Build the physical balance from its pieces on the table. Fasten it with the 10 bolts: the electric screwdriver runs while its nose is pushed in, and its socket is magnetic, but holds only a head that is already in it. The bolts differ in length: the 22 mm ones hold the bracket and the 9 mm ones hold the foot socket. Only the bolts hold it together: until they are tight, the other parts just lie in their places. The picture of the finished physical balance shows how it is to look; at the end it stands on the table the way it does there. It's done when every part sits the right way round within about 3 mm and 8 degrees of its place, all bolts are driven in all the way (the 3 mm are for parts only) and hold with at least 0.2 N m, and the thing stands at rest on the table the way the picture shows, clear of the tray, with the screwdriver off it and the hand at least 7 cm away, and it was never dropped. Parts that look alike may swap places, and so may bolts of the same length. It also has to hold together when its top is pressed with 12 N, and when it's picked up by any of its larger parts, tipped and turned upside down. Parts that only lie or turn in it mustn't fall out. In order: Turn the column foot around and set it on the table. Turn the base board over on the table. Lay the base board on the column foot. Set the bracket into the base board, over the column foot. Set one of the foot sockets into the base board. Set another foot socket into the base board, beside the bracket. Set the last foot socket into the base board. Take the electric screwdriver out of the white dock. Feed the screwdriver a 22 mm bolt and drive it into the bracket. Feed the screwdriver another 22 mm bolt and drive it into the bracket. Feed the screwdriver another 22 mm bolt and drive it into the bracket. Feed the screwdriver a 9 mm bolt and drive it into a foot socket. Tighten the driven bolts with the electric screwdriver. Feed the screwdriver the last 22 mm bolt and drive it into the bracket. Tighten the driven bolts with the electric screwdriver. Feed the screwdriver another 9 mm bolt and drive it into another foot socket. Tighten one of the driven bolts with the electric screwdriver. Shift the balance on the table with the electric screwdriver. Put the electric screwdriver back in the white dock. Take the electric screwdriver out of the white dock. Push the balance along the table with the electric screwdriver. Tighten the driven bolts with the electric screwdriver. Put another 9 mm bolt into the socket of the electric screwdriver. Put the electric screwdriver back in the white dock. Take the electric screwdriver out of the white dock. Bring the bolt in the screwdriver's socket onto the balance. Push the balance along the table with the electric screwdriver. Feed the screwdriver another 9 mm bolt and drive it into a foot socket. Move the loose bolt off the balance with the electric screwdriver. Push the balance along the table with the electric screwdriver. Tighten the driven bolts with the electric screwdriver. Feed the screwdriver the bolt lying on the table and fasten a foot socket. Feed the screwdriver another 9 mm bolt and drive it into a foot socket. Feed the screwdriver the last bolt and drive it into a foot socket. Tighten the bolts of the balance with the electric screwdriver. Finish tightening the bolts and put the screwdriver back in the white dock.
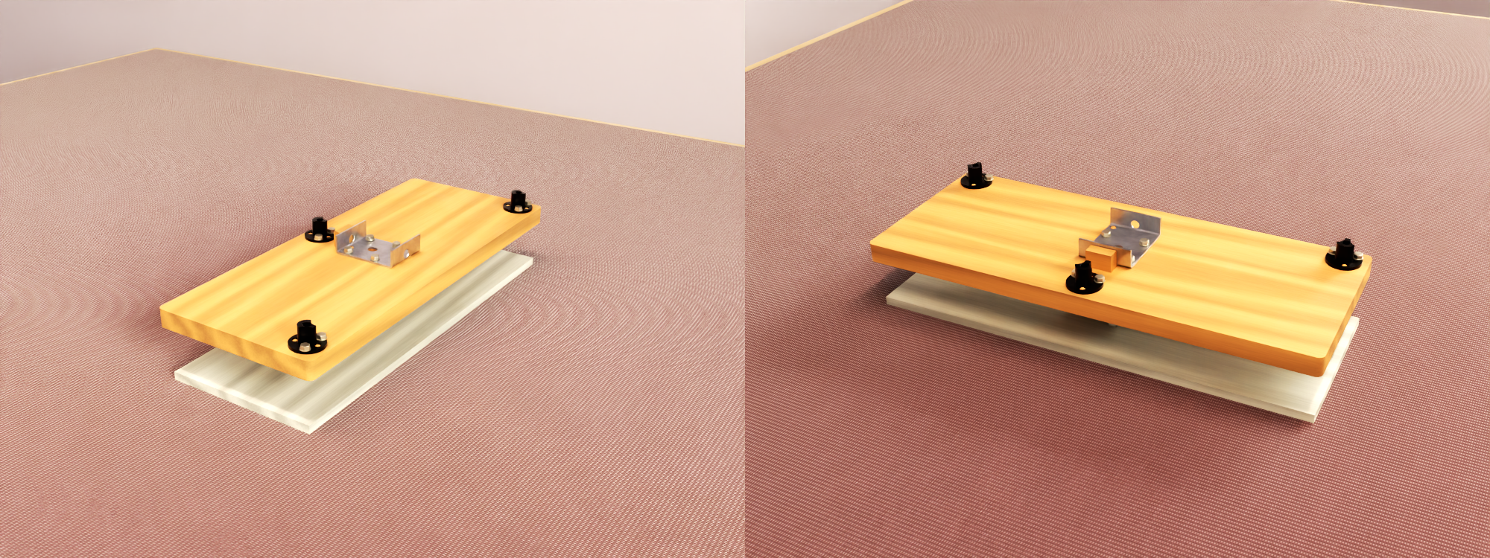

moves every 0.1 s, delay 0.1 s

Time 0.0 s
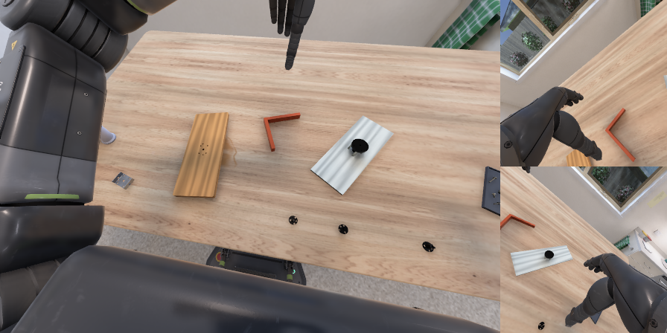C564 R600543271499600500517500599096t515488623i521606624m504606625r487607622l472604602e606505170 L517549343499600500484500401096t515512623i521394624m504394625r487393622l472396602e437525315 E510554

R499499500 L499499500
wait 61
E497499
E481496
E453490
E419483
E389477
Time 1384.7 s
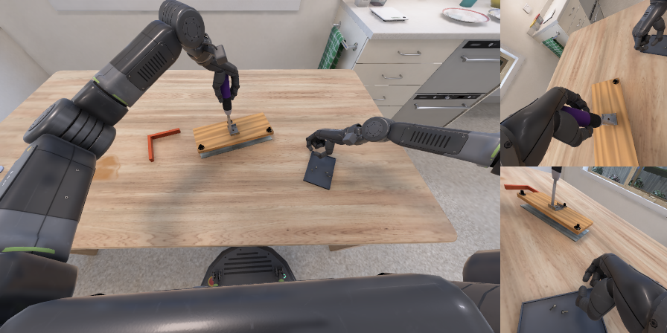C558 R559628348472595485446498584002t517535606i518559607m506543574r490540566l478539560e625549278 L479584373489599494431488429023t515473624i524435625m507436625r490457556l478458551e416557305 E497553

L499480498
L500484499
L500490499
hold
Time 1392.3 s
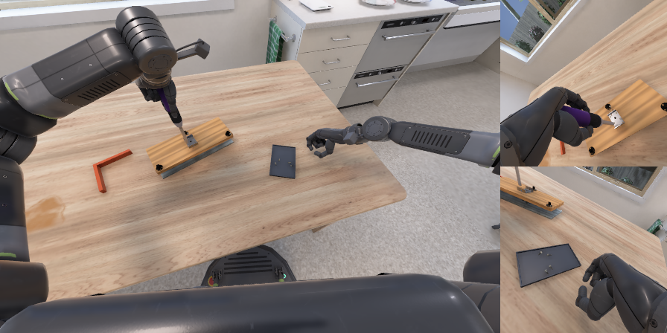C558 R562630347472595485447498585002t517535606i518559607m506543574r490540566l478539560e627551276 L444583351493599491556496418023t515473624i524435625m507436625r490457556l478458551e395550293 E497553

hold
hold
hold
hold
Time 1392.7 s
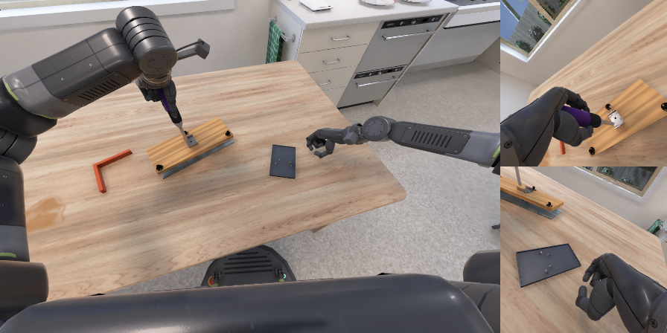C558 R562630347472595485447498585002t517535606i518559607m506543574r490540566l478539560e627551276 L444583351493599491556496418023t515473624i524435625m507436625r490457556l478458551e395550293 E497553

hold
hold
hold
hold
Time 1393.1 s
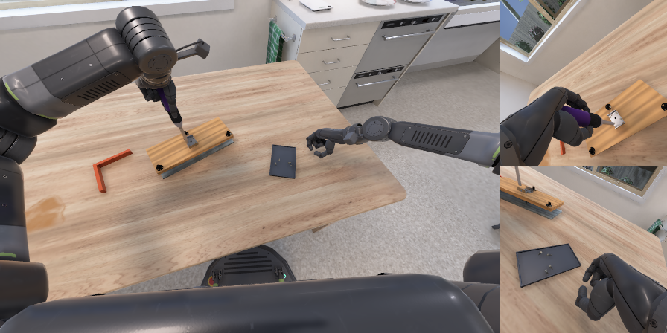C558 R562630347472595485447498585002t517535606i518559607m506543574r490540566l478539560e627551276 L444583351493599491556496418023t515473624i524435625m507436625r490457556l478458551e395550293 E497553

hold
hold
hold
hold
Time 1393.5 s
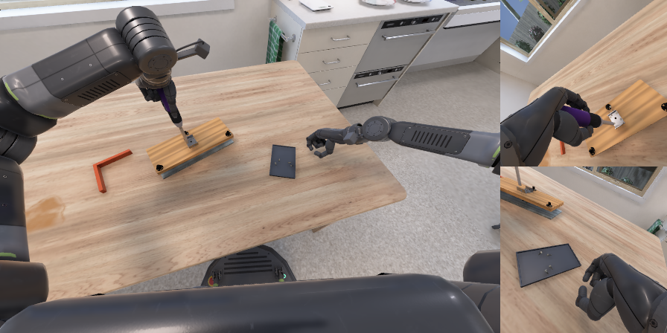C558 R562630347472595485447498585002t517535606i518559607m506543574r490540566l478539560e627551276 L444583351493599491556496418023t515473624i524435625m507436625r490457556l478458551e395550293 E497553

hold
hold
hold
hold
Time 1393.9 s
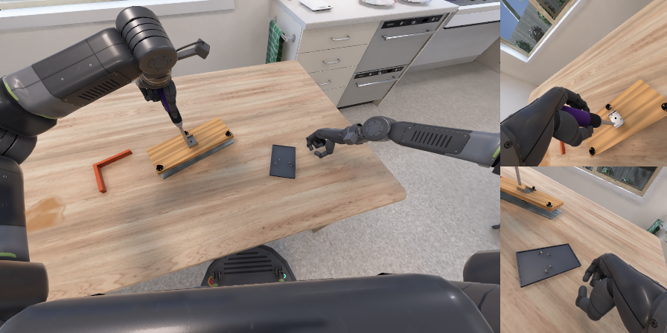C558 R562630347472595485447498585002t517535606i518559607m506543574r490540566l478539560e627551276 L444583351493599491556496418023t515473624i524435625m507436625r490457556l478458551e395550293 E497553

hold
hold
L501498499e500495500
L502498499
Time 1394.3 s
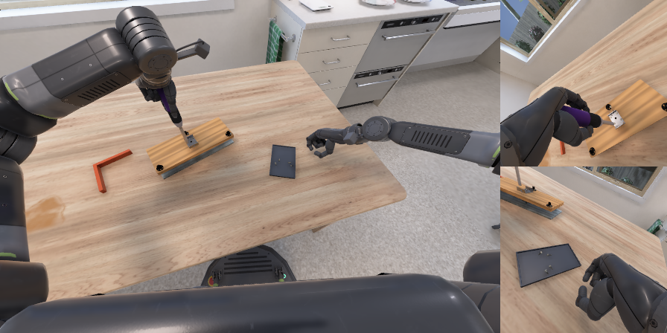C558 R562630347472595485447498585002t517535606i518559607m506543574r490540566l478539560e627551276 L444583351493599491556496418023t515473624i524435625m507436625r490457556l478458551e395550293 E497553

L502502499e500491499
L501508499
L499508499
hold
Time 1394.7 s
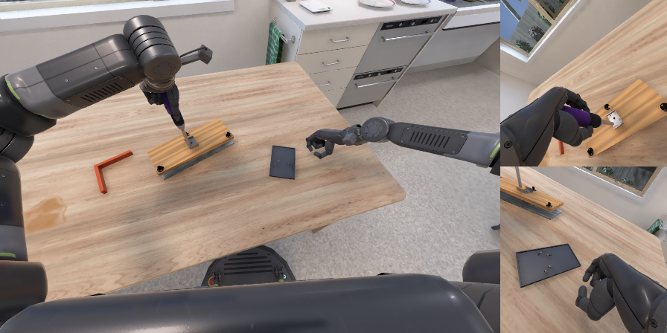C558 R559632348472595485447498585002t517535606i518559607m506543574r490540566l478539560e624553277 L442587351493599491556496418023t515473624i524435625m507436625r490457556l478458551e392549294 E497553

L499499499
hold
hold
hold
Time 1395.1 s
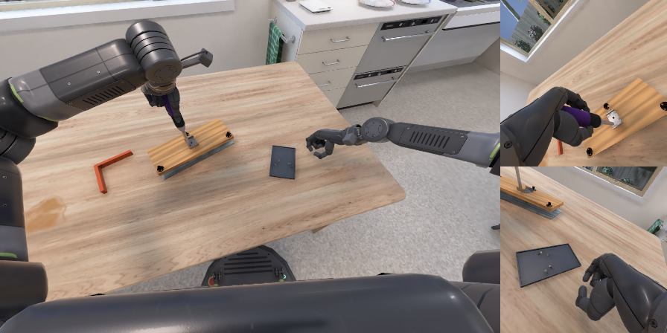C558 R559632347472595485447498585002t517535606i518559607m506543574r490540566l478539560e624553277 L442588351493599491556496418023t515473624i524435625m507436625r490457556l478458551e392550294 E497553

hold
hold
hold
hold
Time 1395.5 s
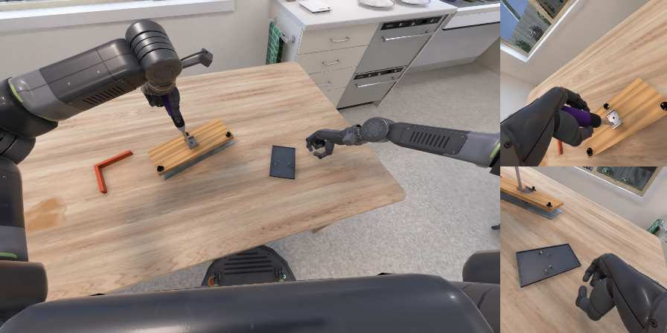C558 R559632348472595485447498585002t517535606i518559607m506543574r490540566l478539560e624553277 L442588351493599491556496418023t515473624i524435625m507436625r490457556l478458551e392550294 E497553

hold
hold
hold
hold
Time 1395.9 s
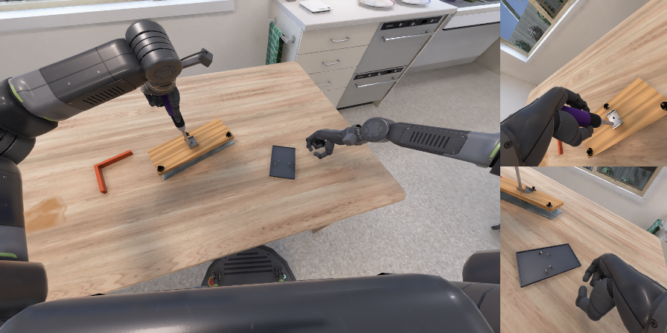C558 R559632348472595485447498585002t517535606i518559607m506543574r490540566l478539560e624553277 L442588351493599491556496418023t515473624i524435625m507436625r490457556l478458551e392550294 E497553

hold
hold
Lm499506497
hold
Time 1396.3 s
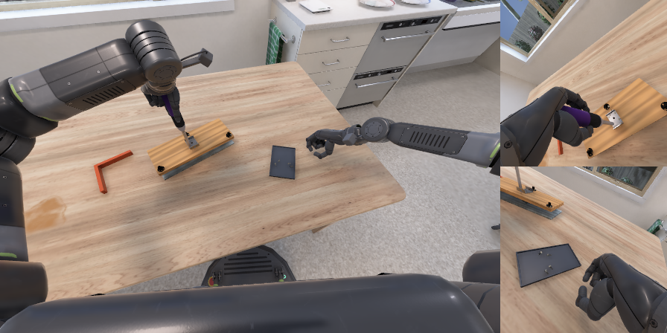C558 R559632348472595485447498585002t517535606i518559607m506543574r490540566l478539560e624553277 L442588351493599491556496418023t515473624i524435625m506436625r490457556l478458551e392550294 E497553

hold
L500498498
hold
hold
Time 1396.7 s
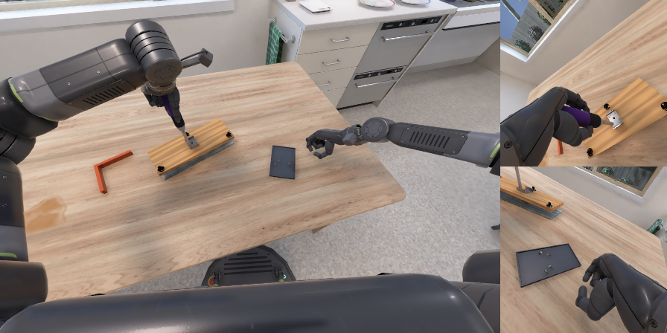C558 R559632348472595485447498585002t517535606i518559607m506543574r490540566l478539560e624553277 L442588351493599491556496418022t515473624i524435625m506436625r490457556l478458551e392550294 E497553

hold
hold
hold
hold
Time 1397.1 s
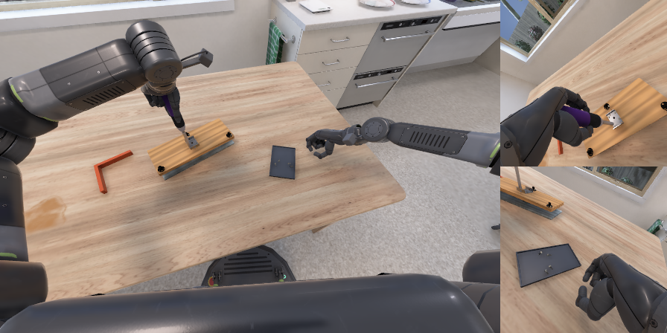C558 R559632348472595485447498585002t517535606i518559607m506543574r490540566l478539560e624553277 L442588351493599491556496418022t515473624i524435625m506436625r490457556l478458551e392550294 E497553

hold
hold
hold
hold
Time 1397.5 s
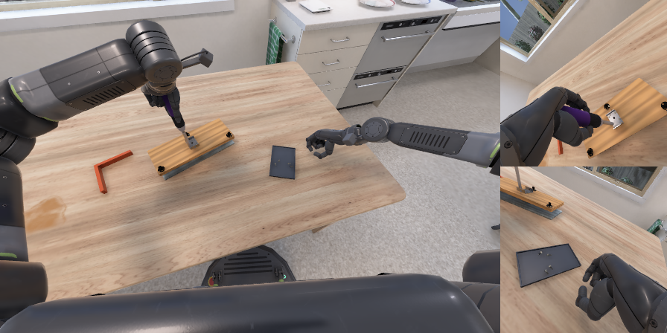C558 R559632348472595485447498585002t517535606i518559607m506543574r490540566l478539560e624553277 L442588351493599491556496418022t515473624i524435625m506436625r490457556l478458551e392550294 E497553

hold
hold
Lt503476492
hold
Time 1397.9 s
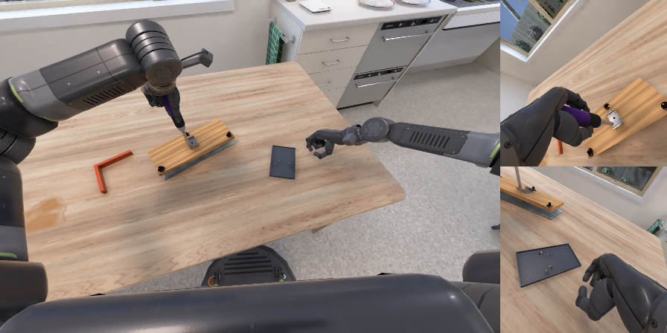C558 R559632348472595485447498585002t517535606i518559607m506543574r490540566l478539560e624553277 L442588351493599491556496418022t515473624i524435625m506436625r490457556l478458551e392550294 E497553

hold
hold
hold
hold
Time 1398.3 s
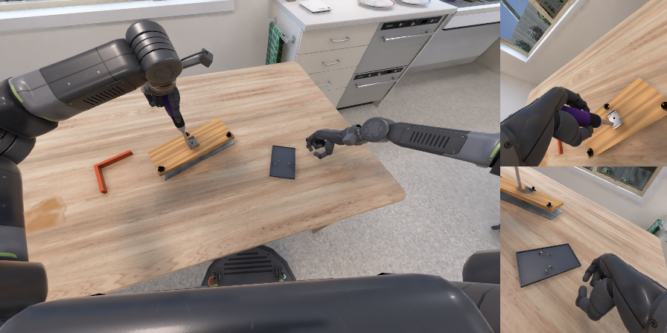C558 R559632348472595485447498585002t517535606i518559607m506543574r490540566l478539560e624553277 L442588351493599491556496418022t515473624i524435625m506436625r490457556l478458551e392550294 E497553

hold
hold
L500499500
L500500500
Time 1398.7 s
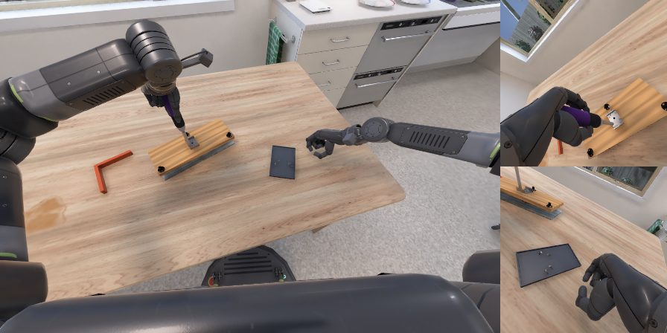C558 R559632348472595485447498585002t517535606i518559607m506543574r490540566l478539560e624553277 L442588351493599491556496418022t515473624i524435625m506436625r490457556l478458551e392550294 E497553

L500501499m501505498
L499501498500503500500
L499501499500508500500t503476492
L499500499500514500500e490498492
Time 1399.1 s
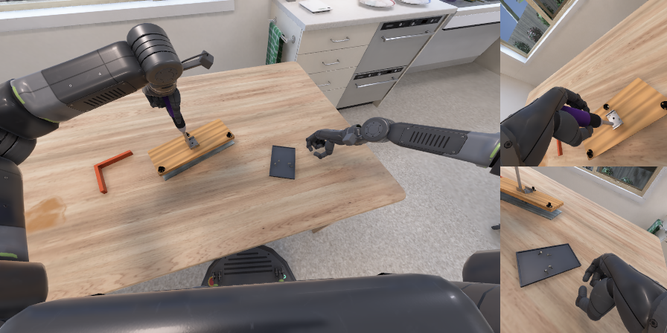C558 R559632348472595485447498585002t517535606i518559607m506543574r490540566l478539560e624553277 L442589351493599491554496416023t515473624i524435625m507436625r490457556l478458551e392551294 E497553

L499500499500518499500
L499500499500519499500
L500500499500520500500
L500500499501520500500
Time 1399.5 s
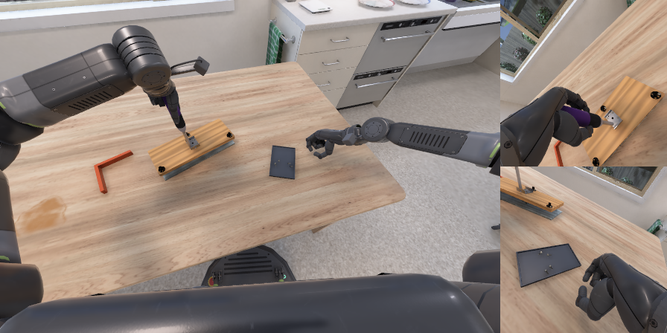C558 R559632348472595485447498585002t517535606i518559607m506543574r490540566l478539560e624553277 L442589352491599492532496405023t515473624i524435625m507436625r490457556l478458551e387550290 E497553

L499500498501520500500
L499500498500520500500
L500500499500520500500
L500500499500520499500
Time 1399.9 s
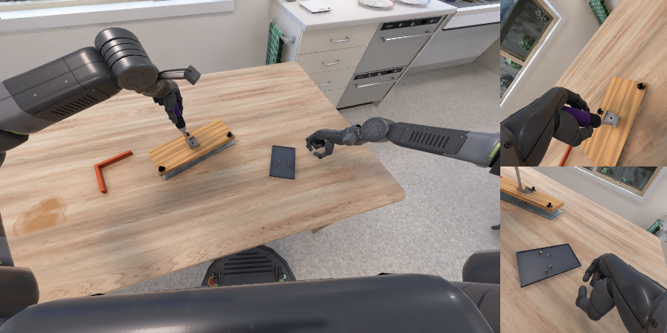C558 R559632348472595485447498585002t517535606i518559607m506543574r490540566l478539560e624553277 L442589352489599495505496400023t515473624i524435625m507436625r490457556l478458551e383551286 E497553

L499500499500519499500
L499500499500520500500e491500490
L500500499500520500500
L500500499500520500500
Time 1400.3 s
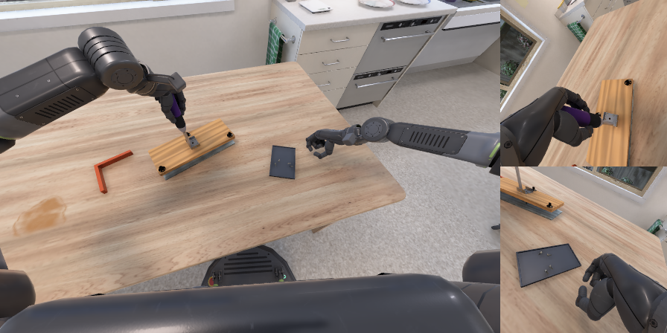C558 R559632348472595485447498585002t517535606i518559607m506543574r490540566l478539560e624553277 L442589352488599498477495403023t515473624i524435625m507436625r490457556l478458551e380552282 E497553

L500500499500520499500
L500500499500515499500
L500500499500508499500
hold
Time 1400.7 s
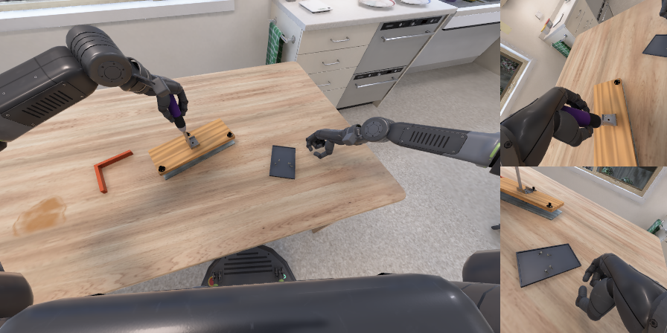C558 R559632348472595485447498585002t517535606i518559607m506543574r490540566l478539560e624553277 L442589352488599501454495411023t515473624i524435625m507436625r490457556l478458551e378553280 E497553

hold
hold
hold
Lt504476492
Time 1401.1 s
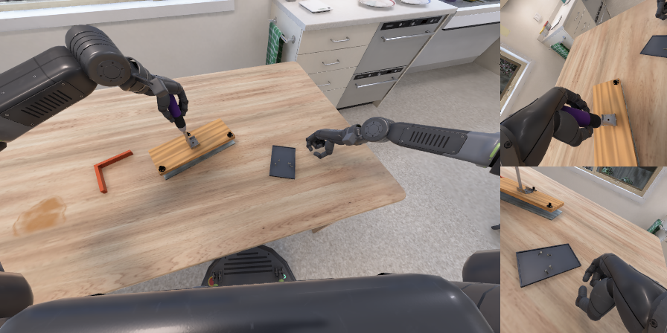C558 R559632348472595485447498585002t517535606i518559607m506543574r490540566l478539560e624553277 L442589352488599501454495412023t515473624i524435625m507436625r490457556l478458551e378553280 E497553

hold
hold
hold
hold
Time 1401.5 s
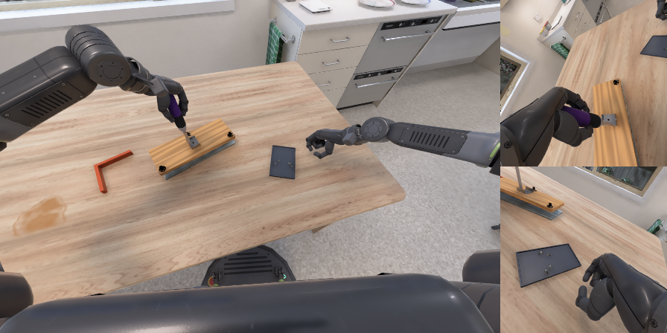C558 R559632348472595485447498585002t517535606i518559607m506543574r490540566l478539560e624553277 L442589352489599501454495412023t515473624i524435625m507436625r490457556l478458551e378553280 E497553

hold
hold
hold
hold
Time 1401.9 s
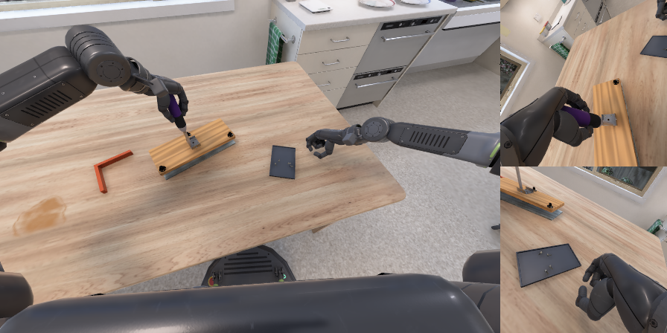C558 R559632348472595485447498585002t517535606i518559607m506543574r490540566l478539560e624553277 L443589352489599501454496412023t515473624i524435625m507436625r490457556l478458551e378553279 E497553

hold
hold
hold
L501498498
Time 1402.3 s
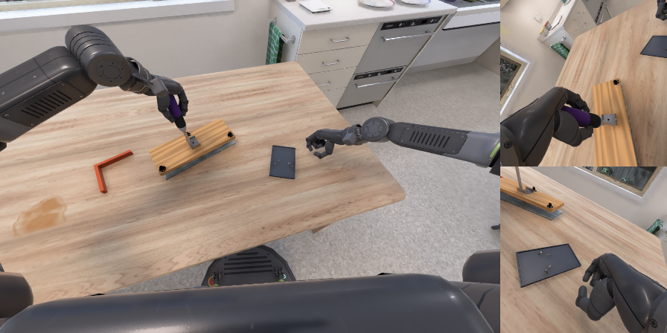C558 R559632348472595485447498585002t517535606i518559607m506543574r490540566l478539560e624553277 L442589352489599501454496411023t515473624i524435625m507436625r490457556l478458551e378553280 E497553

L502496497
L503495497
L503494497
hold
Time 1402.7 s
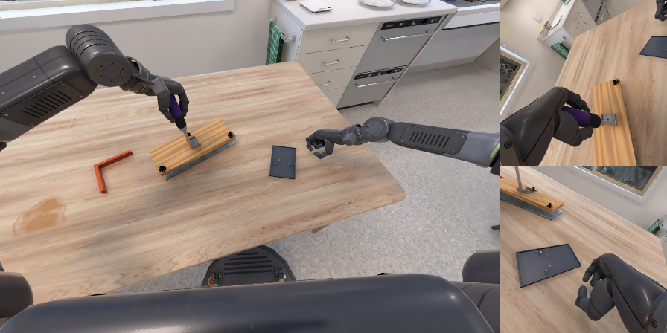C558 R559632348472595485447498585002t517535606i518559607m506543574r490540566l478539560e624553277 L443589351488599501454495411023t515473624i524435625m507436625r490457556l478458551e378553279 E497553

L501494498
hold
Lm499506498
hold
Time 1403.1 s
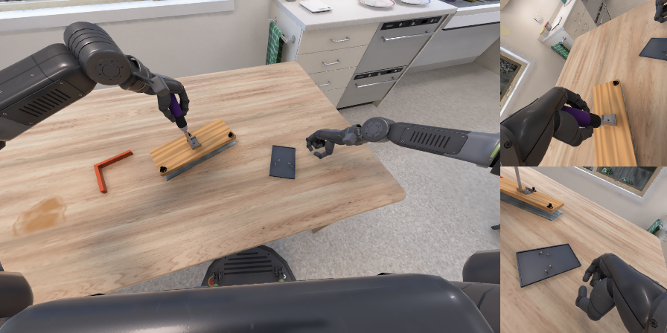C558 R559632348472595485447498585002t517535606i518559607m506543574r490540566l478539560e624553277 L444588351489599501454496411023t515473624i524435625m507436625r490457556l478458551e378552280 E497553

hold
hold
Li497516494
hold
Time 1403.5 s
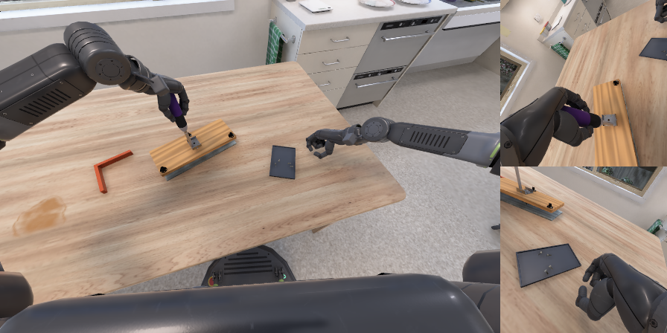C558 R559632348472595485447498585002t517535606i518559607m506543574r490540566l478539560e624553277 L444588351489599501454495411023t515473624i524435625m506436625r490457556l478458551e378552280 E497553

hold
hold
hold
hold
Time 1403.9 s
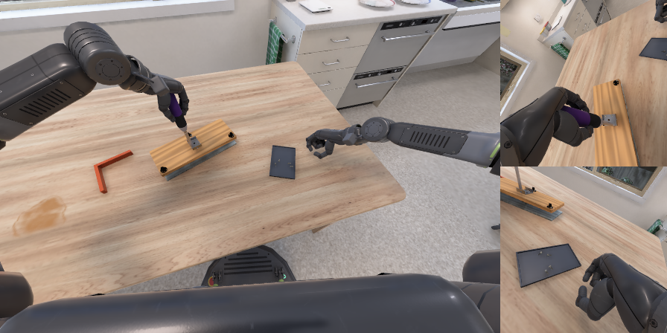C558 R559632348472595485447498585002t517535606i518559607m506543574r490540566l478539560e624553277 L444588351489599501454495411023t515473624i523435625m506436625r490457556l478458551e378552280 E497553

Lt503476492
hold
hold
hold
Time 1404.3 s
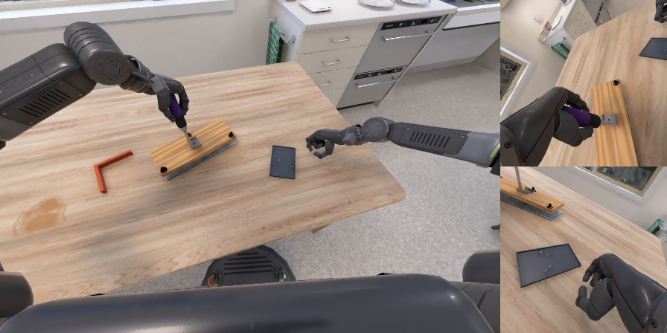C558 R559632348472595485447498585002t517535606i518559607m506543574r490540566l478539560e624553277 L444588351489599501454495411023t515473624i523435625m506436625r490457556l478458551e378552280 E497553

hold
hold
Lt503476492
hold
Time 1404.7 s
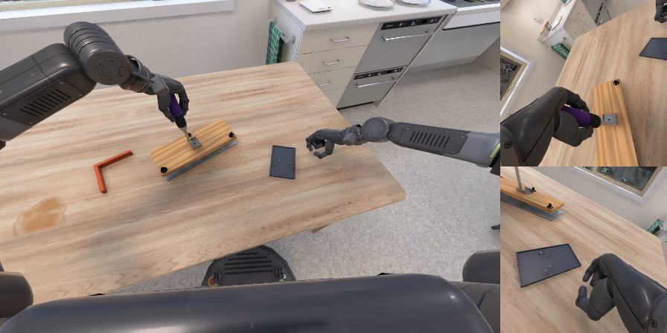C558 R559632348472595485447498585002t517535606i518559607m506543574r490540566l478539560e624553277 L444588351489599501454495411023t515473624i523435625m506436625r490457556l478458551e378552280 E497553

hold
hold
hold
hold
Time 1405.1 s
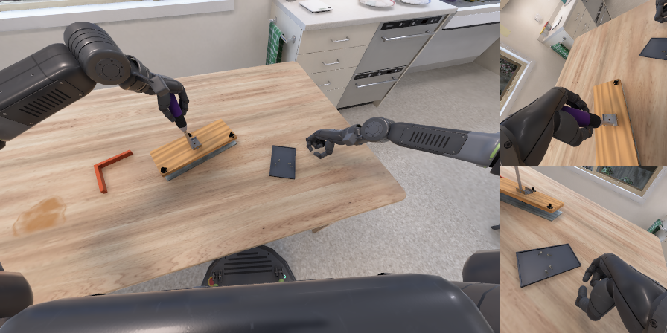C558 R559632348472595485447498585002t517535606i518559607m506543574r490540566l478539560e624553277 L444588351489599501454495411023t515473624i523435625m506436625r490457556l478458551e378552280 E497553

hold
hold
Lt502476492
hold
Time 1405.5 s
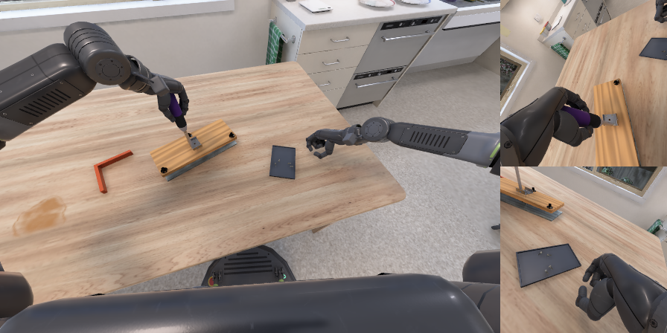C558 R559632348472595485447498585002t517535606i518559607m506543574r490540566l478539560e624553277 L444588351489599501454495411023t515473624i523435625m506436625r490457556l478458551e378552280 E497553

hold
hold
hold
hold
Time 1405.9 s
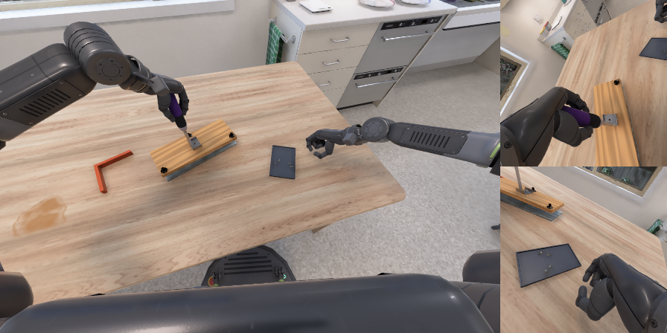C558 R559632348472595485447498585002t517535606i518559607m506543574r490540566l478539560e624553277 L444588351489599501454495411023t514473624i523435625m506436625r490457556l478458551e378552280 E497553

L502498498
L504498495
L505498495
L503499497
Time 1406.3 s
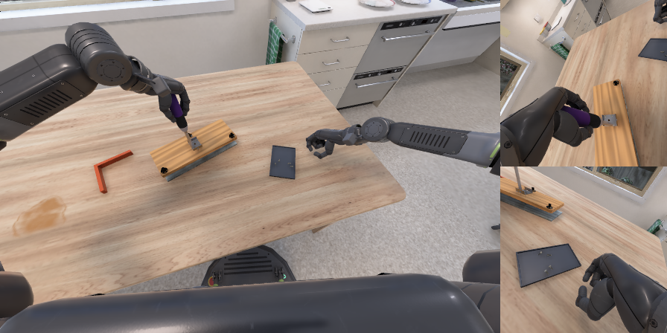C558 R559632347472595485447498585002t517535606i518559607m506543574r490540566l478539560e624553277 L445588350489599501454495411023t514473624i523435625m506436625r490457556l478458551e378552280 E497553

hold
hold
hold
hold
